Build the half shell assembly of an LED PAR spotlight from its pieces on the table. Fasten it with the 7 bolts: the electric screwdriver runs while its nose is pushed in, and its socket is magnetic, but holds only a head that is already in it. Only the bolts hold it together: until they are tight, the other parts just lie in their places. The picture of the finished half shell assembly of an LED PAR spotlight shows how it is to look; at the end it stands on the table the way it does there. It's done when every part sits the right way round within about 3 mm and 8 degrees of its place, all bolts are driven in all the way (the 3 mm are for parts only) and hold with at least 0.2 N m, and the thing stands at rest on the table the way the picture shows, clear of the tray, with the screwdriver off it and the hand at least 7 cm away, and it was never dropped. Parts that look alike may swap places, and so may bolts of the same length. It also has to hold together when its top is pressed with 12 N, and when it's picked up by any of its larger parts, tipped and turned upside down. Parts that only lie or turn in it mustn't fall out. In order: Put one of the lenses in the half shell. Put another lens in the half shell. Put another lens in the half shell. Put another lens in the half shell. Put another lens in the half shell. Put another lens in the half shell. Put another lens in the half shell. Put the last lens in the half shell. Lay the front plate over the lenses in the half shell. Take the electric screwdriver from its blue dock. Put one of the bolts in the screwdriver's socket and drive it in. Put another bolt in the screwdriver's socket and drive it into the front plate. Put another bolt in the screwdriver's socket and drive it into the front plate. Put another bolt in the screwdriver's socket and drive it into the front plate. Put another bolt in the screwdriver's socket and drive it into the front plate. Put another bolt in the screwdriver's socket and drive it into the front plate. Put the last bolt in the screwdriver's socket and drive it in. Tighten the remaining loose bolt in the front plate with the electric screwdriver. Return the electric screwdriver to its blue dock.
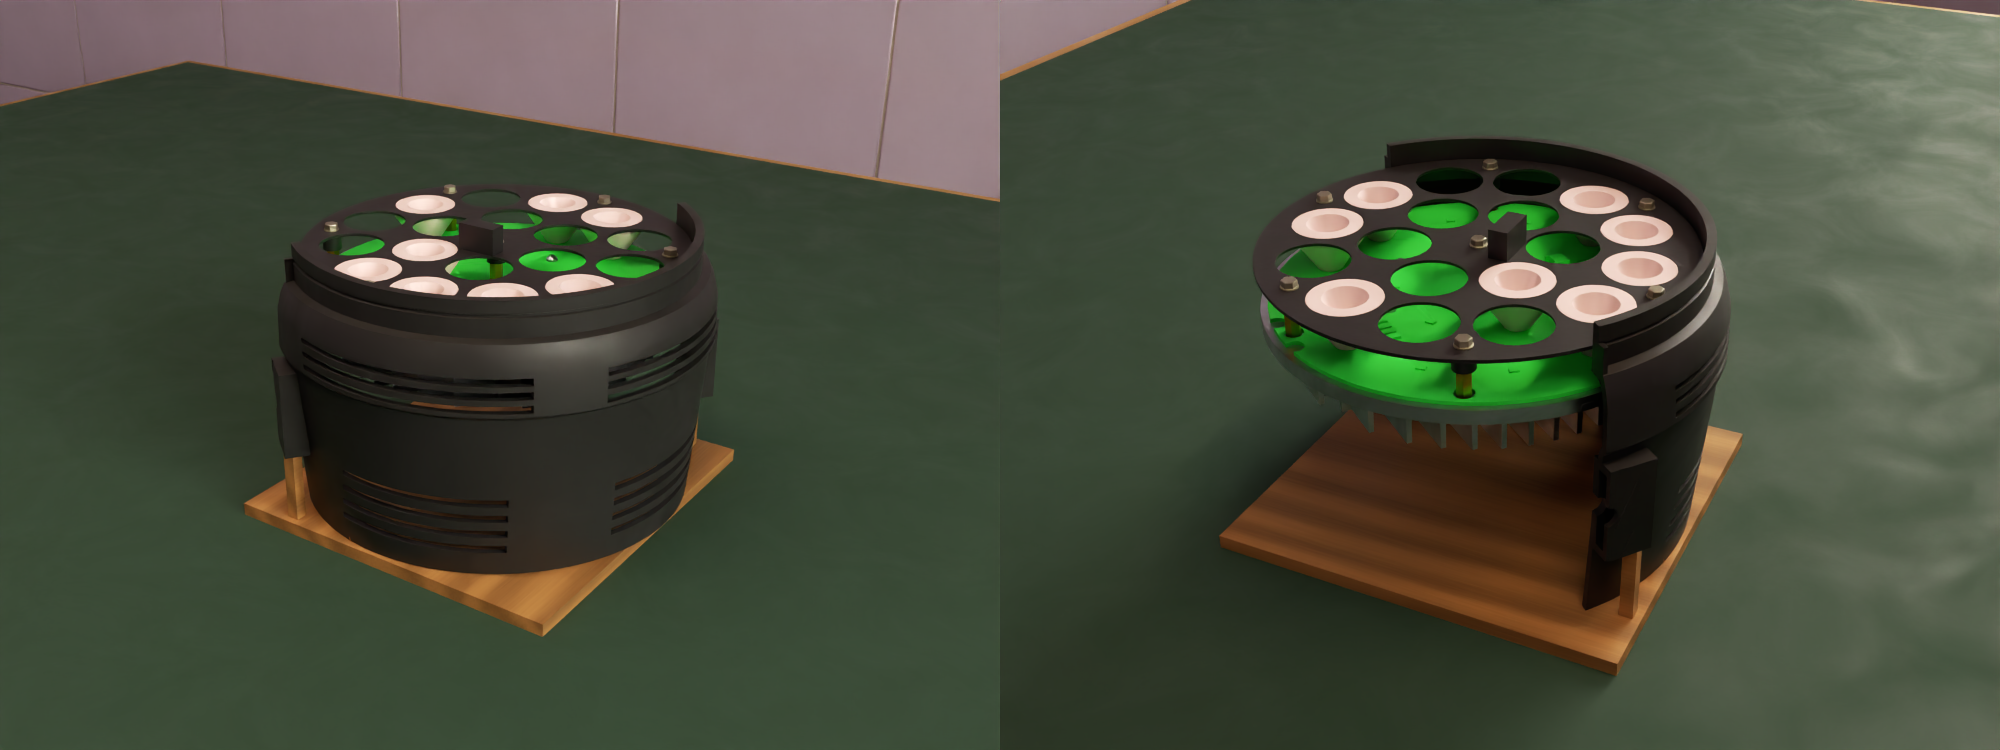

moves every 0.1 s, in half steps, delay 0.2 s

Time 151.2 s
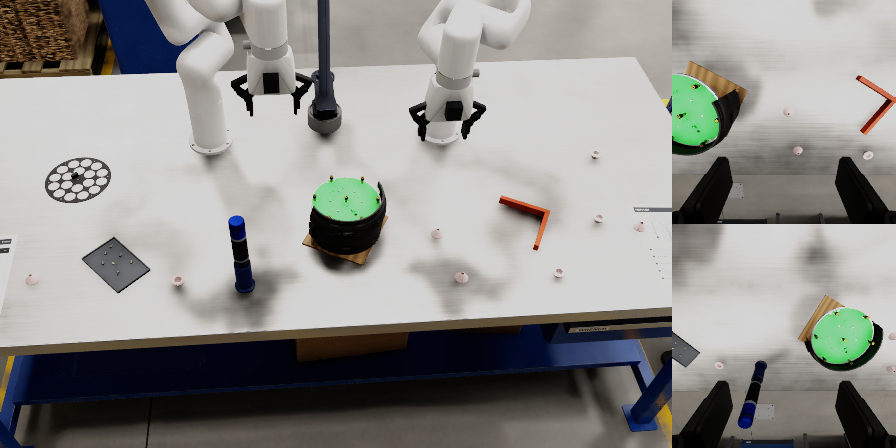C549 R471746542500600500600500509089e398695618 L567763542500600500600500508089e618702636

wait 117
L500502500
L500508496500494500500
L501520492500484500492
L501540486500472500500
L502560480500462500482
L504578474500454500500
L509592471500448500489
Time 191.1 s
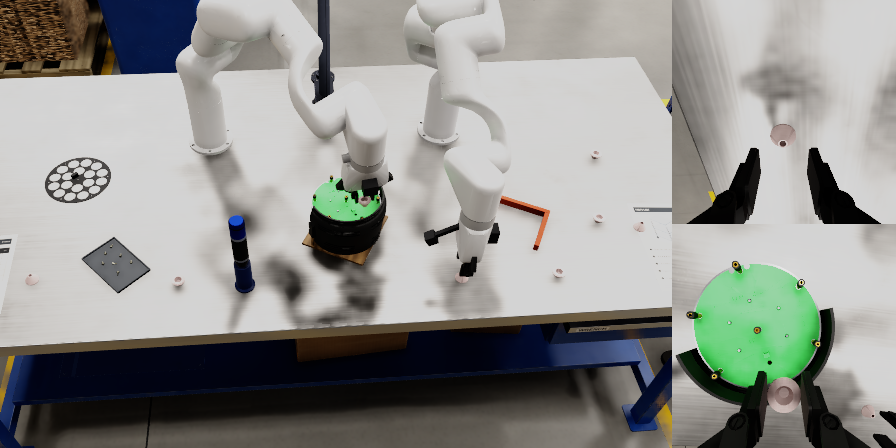C549 R522790521502597526598493520031e453708585 L583819494500600500500500600044e567707585

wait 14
L500502500
L500506500
L500510500
L500512500
L500512500
L500512502
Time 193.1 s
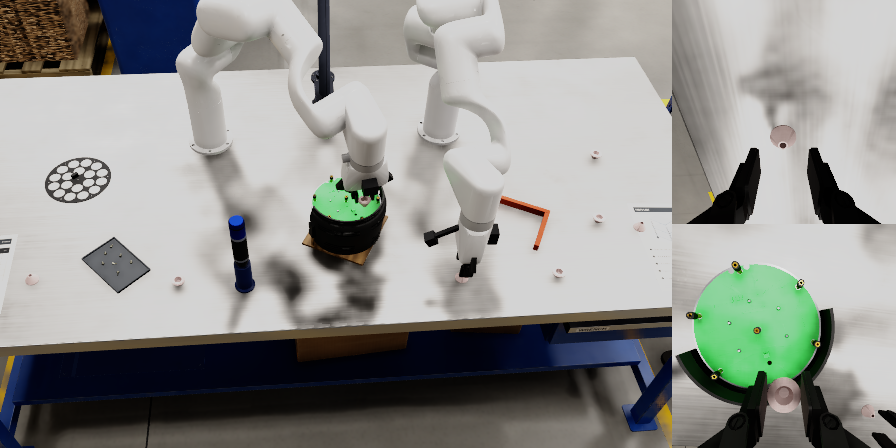C549 R522790521502597526598493520031e453708585 L583821494500600500500500600044e567708585

L500512500
L498512500
L498512498
L500512498
L502512500
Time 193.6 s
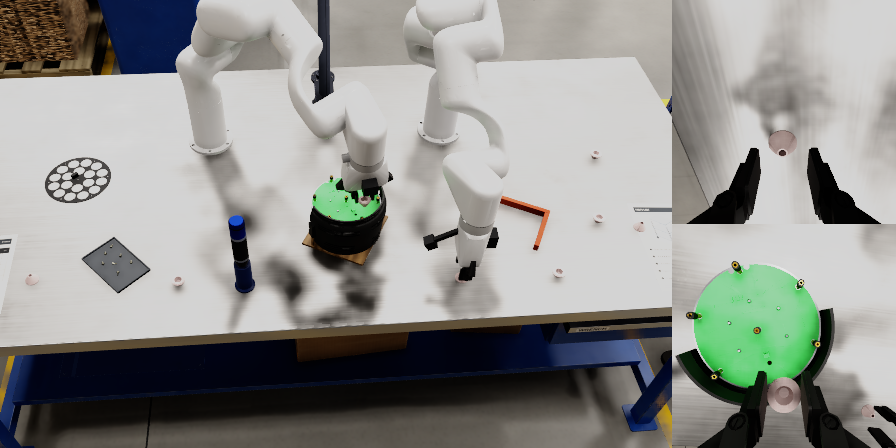C549 R522790521502597526598493520031e453708585 L582824494500600500500500600044e566709583

L500510500
L500512500
L500512500
L500512498
L500510498
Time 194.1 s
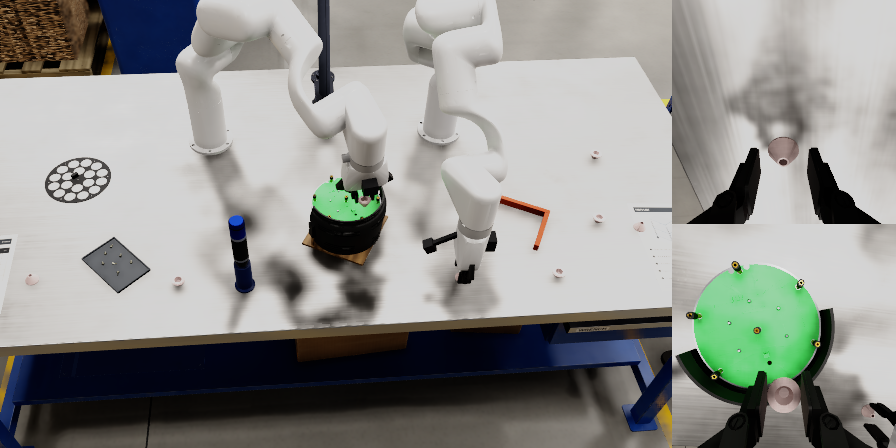C549 R522790521502597526598493520031e453708585 L583827494500600500500500600044e566710582

L500512502
L498510500
L500512500
L502510500
L502508500
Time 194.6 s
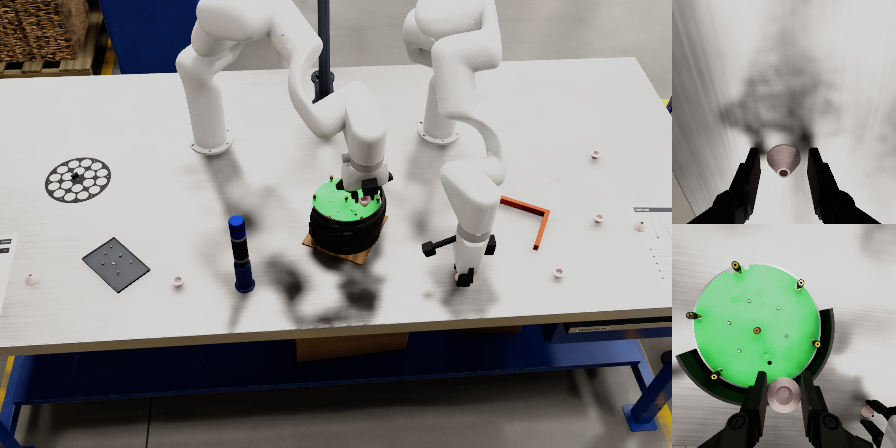C549 R522790521502597526598493520031e453708585 L582830494500600500500500600044e566711580

L500500500
hold
hold
hold
hold
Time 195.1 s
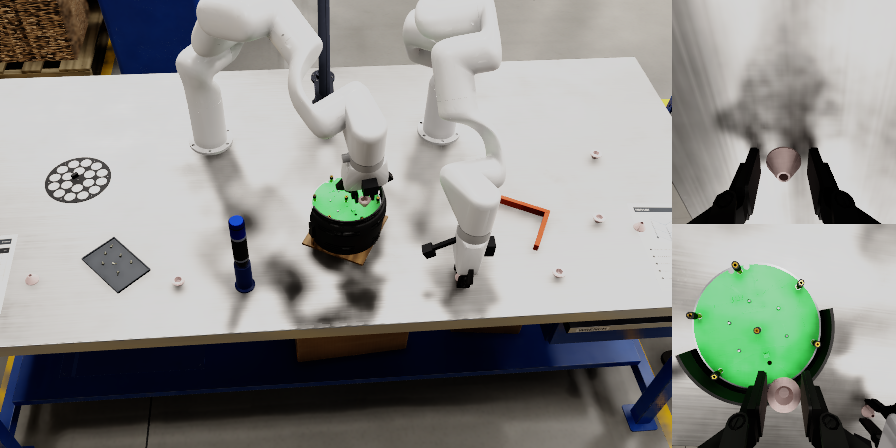C549 R522790521502597526598493520031e453708585 L583830494500600500500500600044e566711580

hold
L500500500500500500471
hold
hold
hold
L500502500
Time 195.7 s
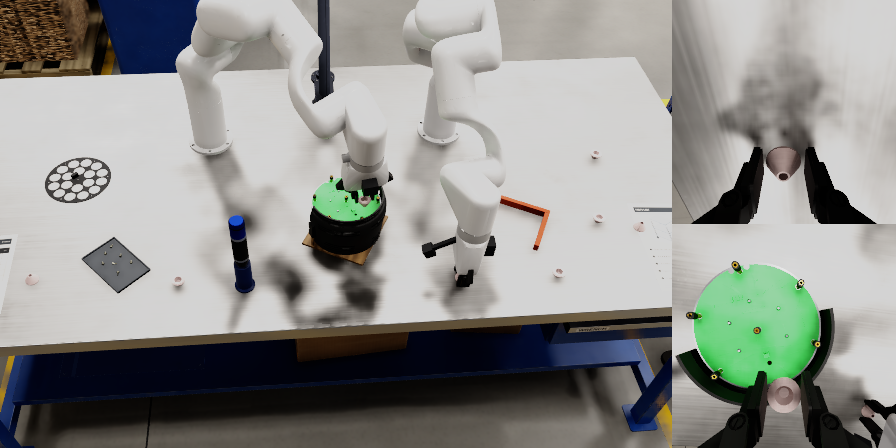C549 R522790521502597526598493520031e453708585 L583830494500600500500500600031e566711580

hold
hold
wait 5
R500504502500498500500
R501512506500496500500
R503518508500494500500
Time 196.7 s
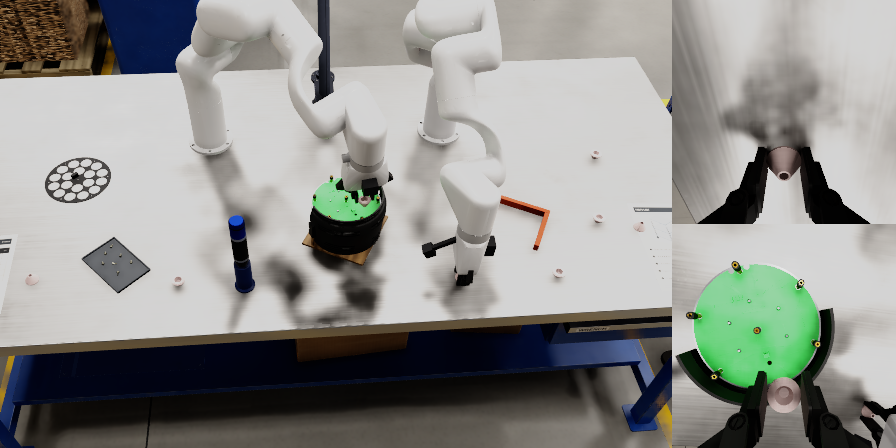C549 R522790521502597526598493520031e453708585 L583830494500600500500500600031e566711580

R503518508498492500500
R499512506498494500500
hold
R500500500
hold
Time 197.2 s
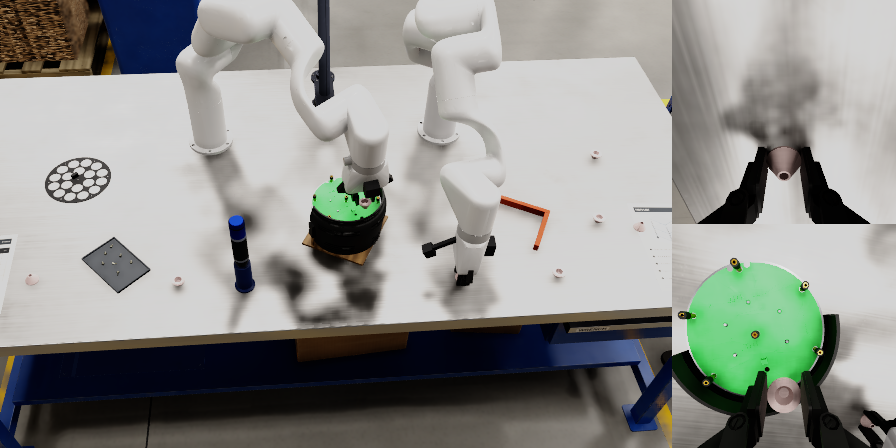C549 R522794523501597526597493525031e453708585 L583830494500600500500500600031e566711580

hold
hold
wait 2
R500504500
R500508500
R500512500
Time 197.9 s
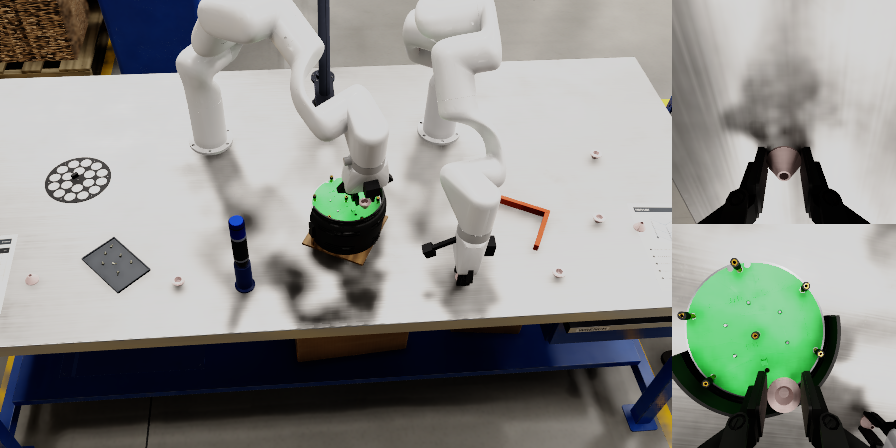C549 R522794523501597525597493525031e454708585 L583830494500600500500500600031e566711580

R500512500
R500512500
R500512500
R500512500
R500512500
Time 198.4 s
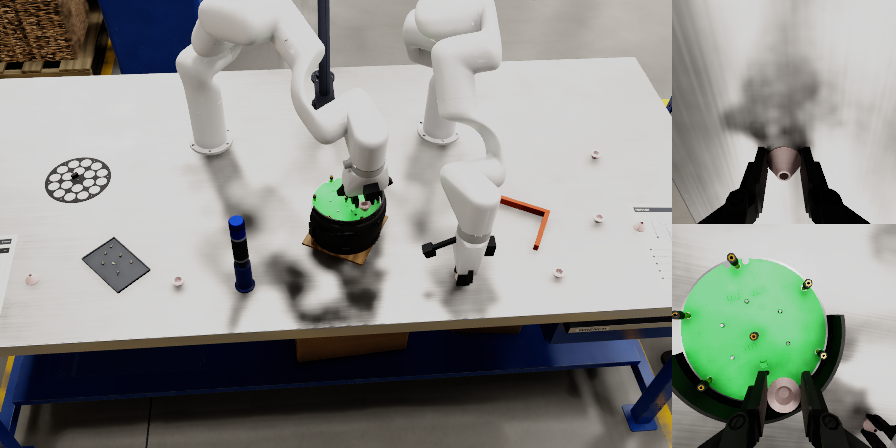C549 R522796523501597525597493525031e454709585 L583830494500600500500500600031e566711580

R500514500
R500514500
R500512502
R500510502
R500508500
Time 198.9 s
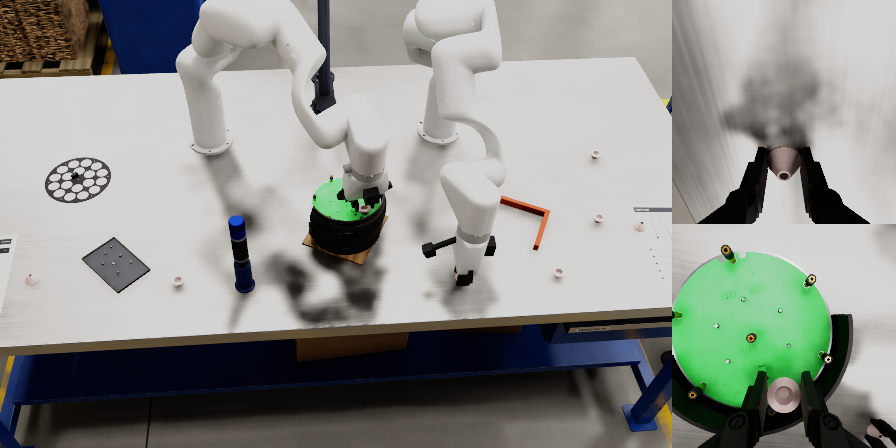C549 R522800523500597526597493525031e455709584 L583830494500600500500500600031e566711580

R500508498
R500500500 L500500500
hold
hold
hold
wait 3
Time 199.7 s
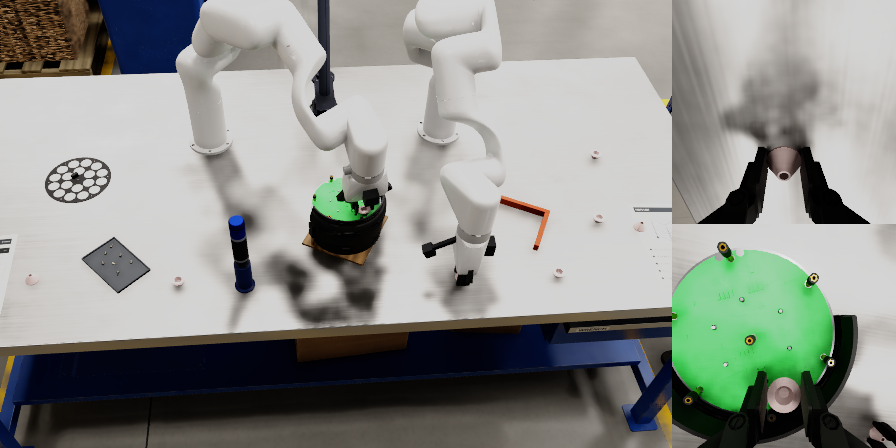C549 R522801523501597525597493525031e455709584 L583830494500600500500500600031e566711580

R500500500500500500514
R500500500500500500505
hold
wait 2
R500496498
R500492498
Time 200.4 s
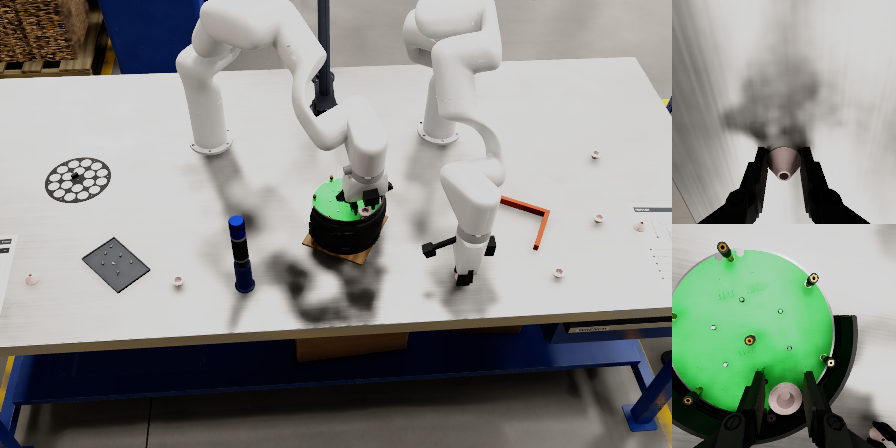C549 R522801523501597525597493525036e455709584 L583830494500600500500500600031e566711580

R498480500
R498466502
R500460500
R502466500
R500482500
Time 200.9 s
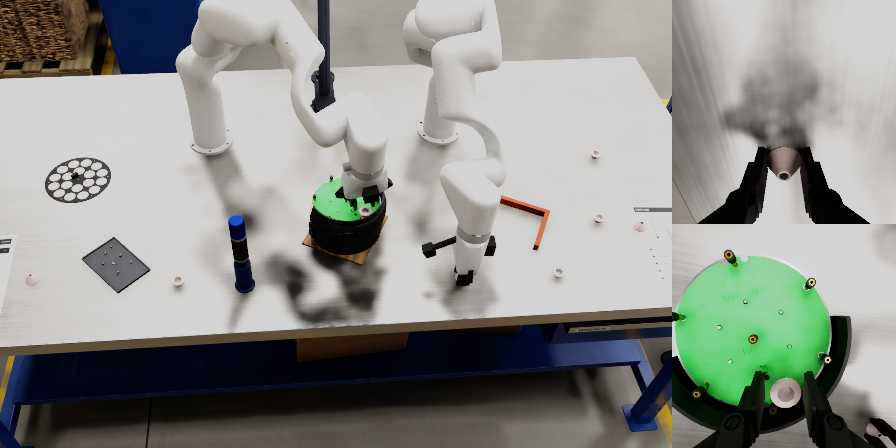C549 R522796523501597525597493525036e453708585 L583830494500600500500500600031e566711580

hold
hold
hold
hold
hold
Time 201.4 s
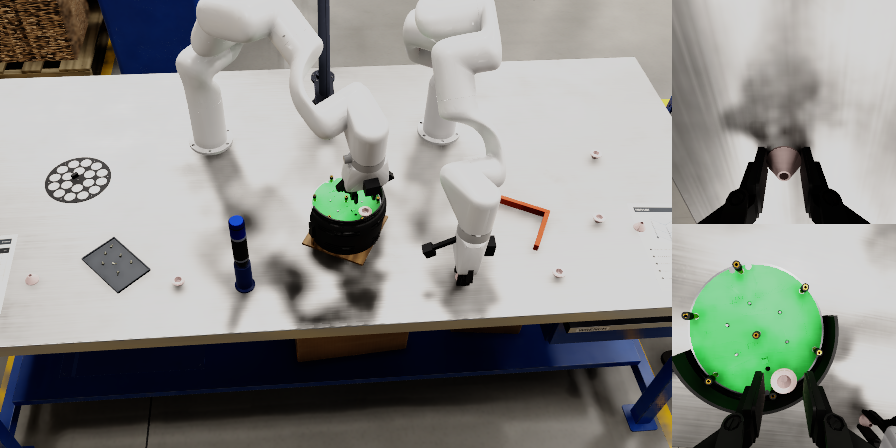C549 R522792523501597525597493525036e453708585 L583830494500600500500500600031e566711580

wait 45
R500496500 L500496500
R502488500 L500490500
R504476498500506500500 L500476500
R504468494500514498500 L498462500500498502500
R507466491501526494504 L498446500495496508500
R511464487501540492500 L496432502491492517500
R517468485505552488500 L498422504483488531500
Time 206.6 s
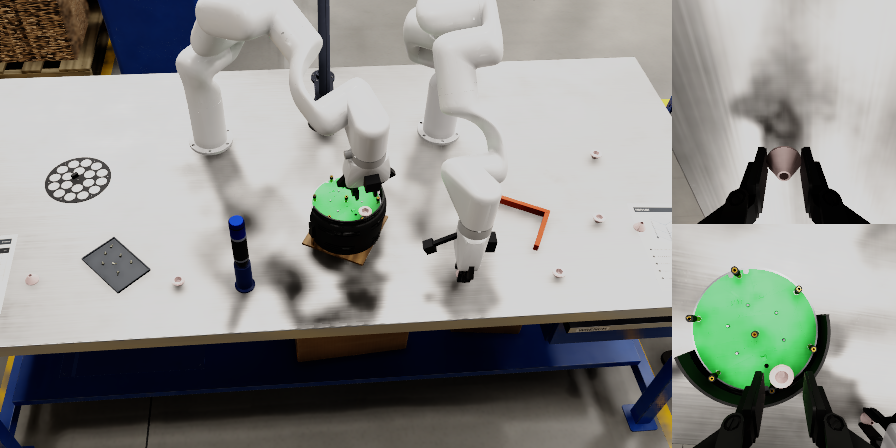C549 R523787523503597525598492518036e451707586 L582824494499600499499501600031e567708584

R520476482507562487497 L494418505476484544500
R518482475511568485500 L494412505473480554500
R520482478515568483500 L487410507473478562500
R518484477519568484500 L483410509474478568500
R520482478522566482500e489492507 L485410511474480570500
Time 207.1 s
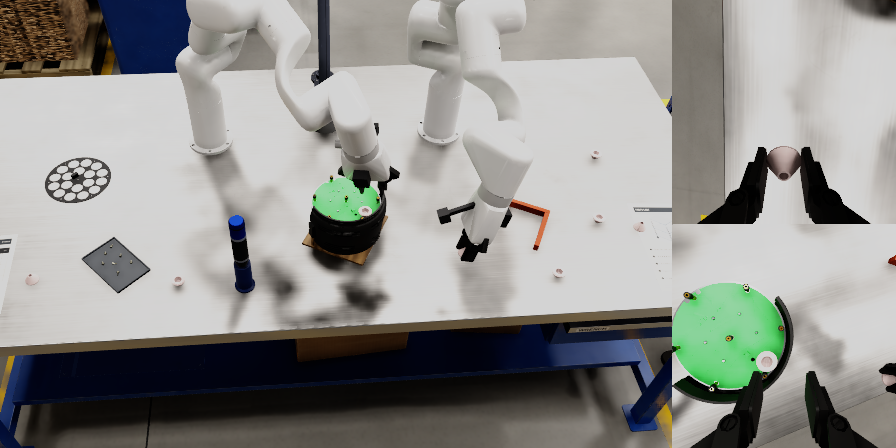C549 R528780518526594524593482467037e447704587 L581803495467592479483516597031e579697600

R520484478526564482500 L485408511476482570500
R520484478530562482500 L485408509478484570500
R522482478534562481503 L487406511480486573500
R522482480538560481500 L487404515482490573500
R520484480540556481500 L489410517482494567500
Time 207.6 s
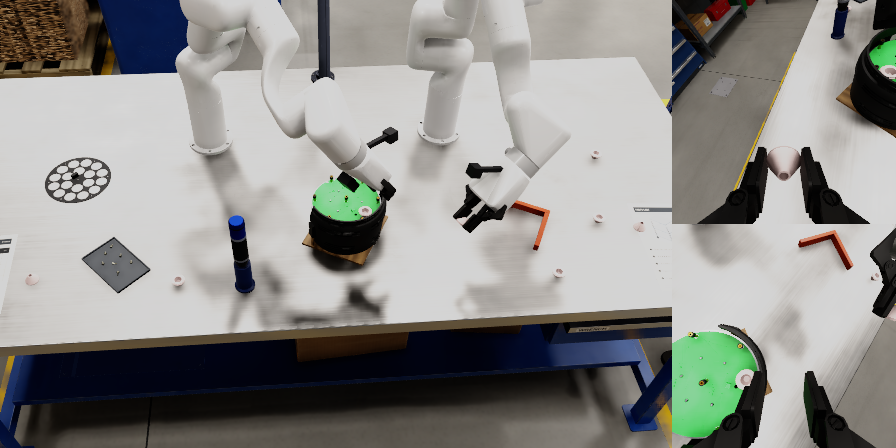C549 R533776512553582521555485418037e445703587 L577780498428552454455517588031e586694611

R518482477542552479500 L486422519485496559500
R518482477546550480500 L488440519488498547500
R518480477548548480500 L489460515491500531500
R520480480552544478500 L493478509496500520500
R518480479554542478505 L496490504
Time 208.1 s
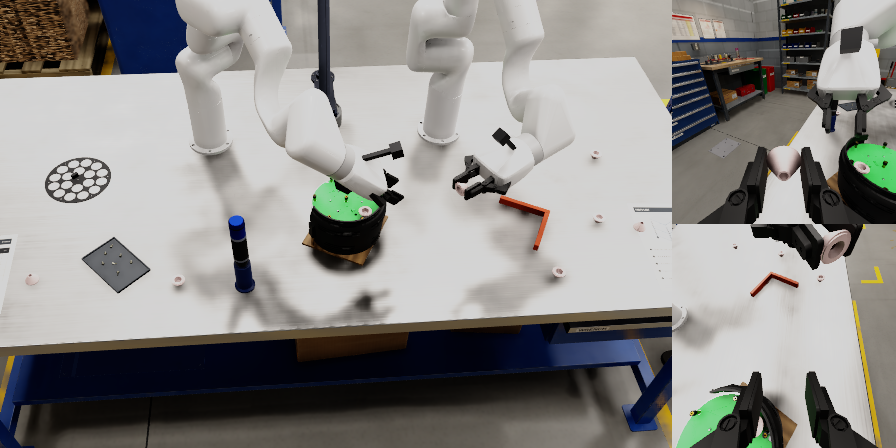C549 R538771506575564518509517402040e443703585 L573760503416506446446503584031e587694613

R518480477556538479500 L500500502500500502500
R522480480558534477500e509510487
R520484478558532477503
R518480477560528477500
R518482477562524477500
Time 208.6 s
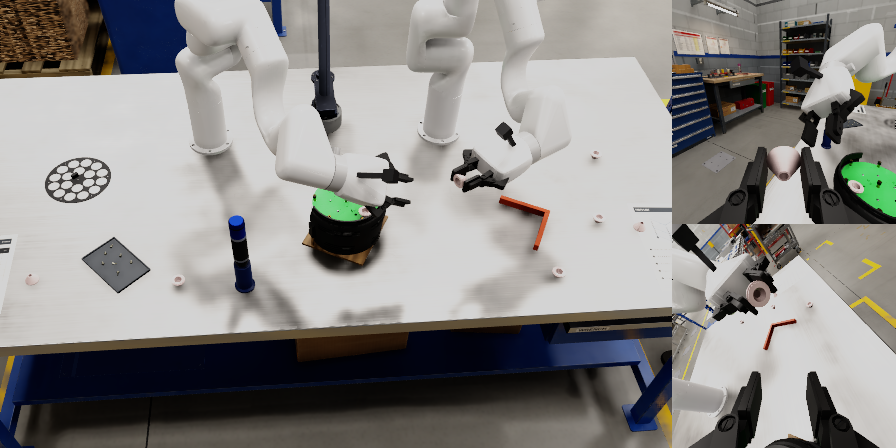C549 R543766501591540515485563424045e445705581 L573759503416500446446501584031e587694613

R518482477564520475500
R522482482562516475500
R524482480560512477500
R531486487550508480500
R537488491539506485500
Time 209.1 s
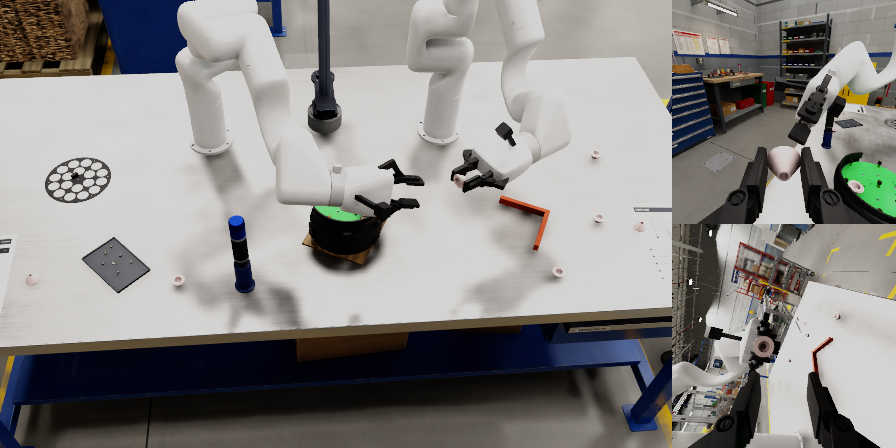C549 R548761495599513512491596473043e446710575 L573759503416500446446501584031e587694613

R542490498525502490500
R544494500512502495500
R538500501504502498500
R530498505
R516500503
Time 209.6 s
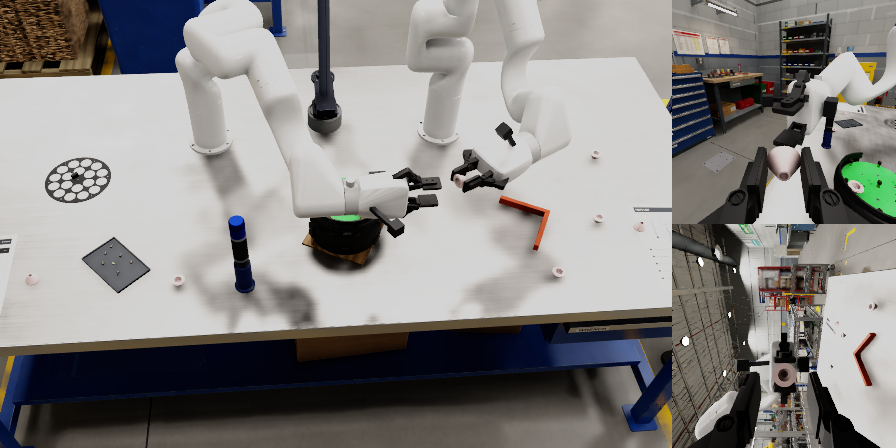C549 R558758493600500510500600500043e449715571 L573759503416500446446501584031e587694613

hold
hold
hold
hold
hold
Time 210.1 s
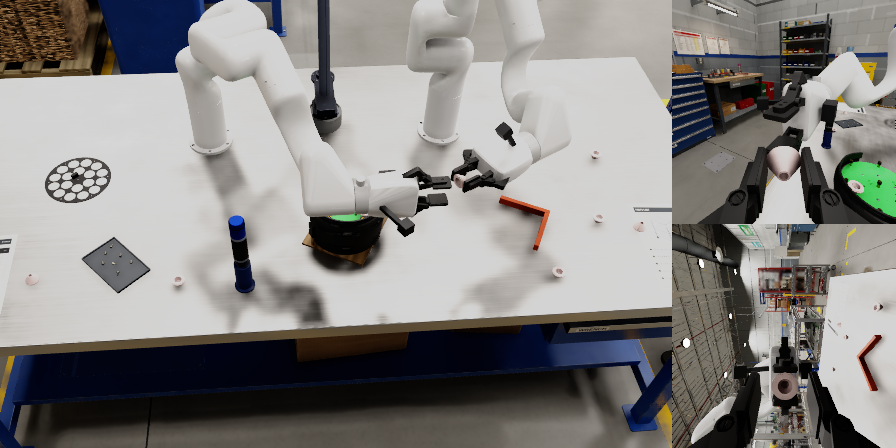C549 R561758494600500510500600500043e450715572 L573759503416500446446501584031e587694613

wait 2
R502500502
R508500505
R515502511
R523502516
R527502518
R525500518
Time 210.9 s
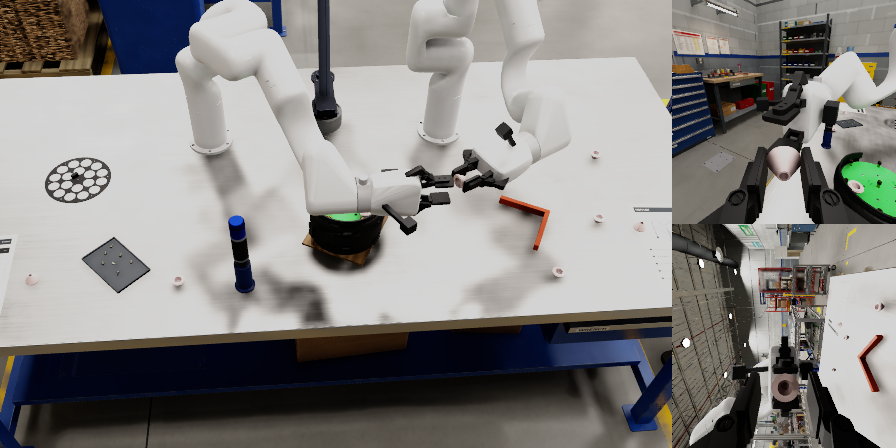C549 R564758496600500510500600500043e451715572 L573759503416500446446501584031e587694613

R519500514
R510500505
R506500502
R504500502
hold
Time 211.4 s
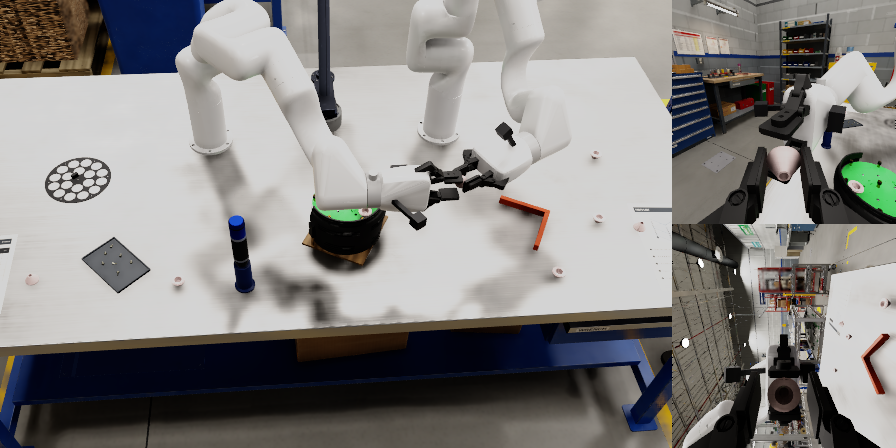C549 R568758499600500510500600499043e452715573 L573759503416500446446501584031e587694613

R500500500
R500500500500500500472
hold
hold
hold
hold
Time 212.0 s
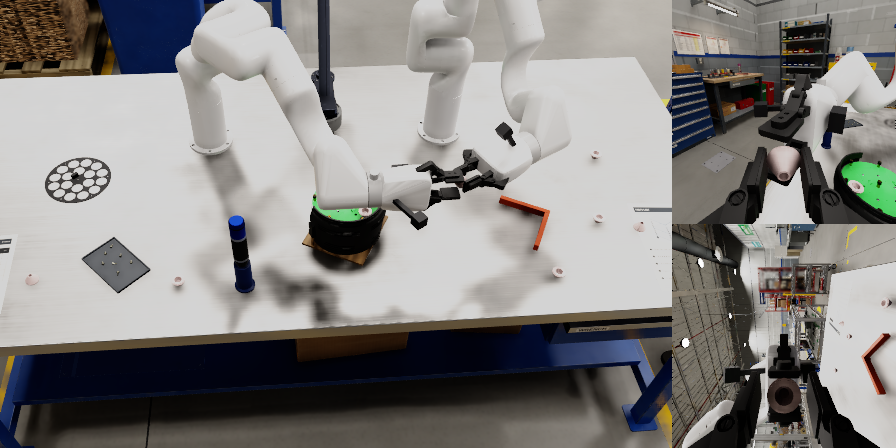C549 R568758499600500510500600500035e453716573 L573759503416500446446501584031e587694613

hold
hold
hold
hold
hold
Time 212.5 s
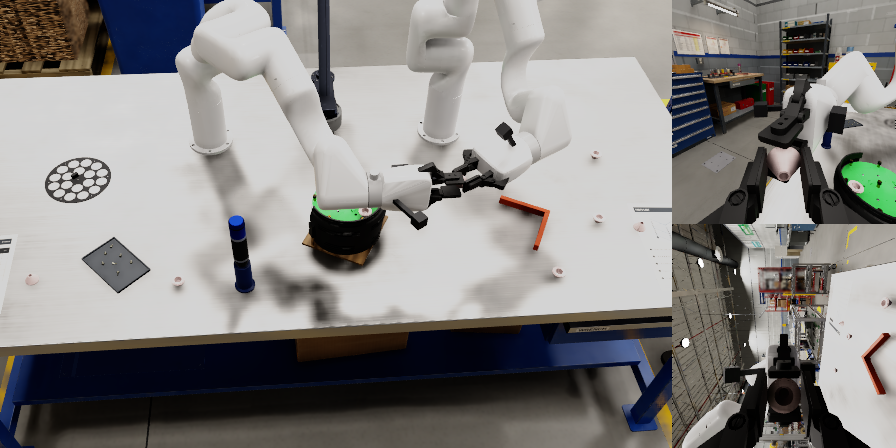C549 R568758499600500510500600500031e453716573 L573759503416500446446501584031e587694613

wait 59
L500500500500500500514
L500500500500500500513
hold
hold
hold
R496498498 L506500504
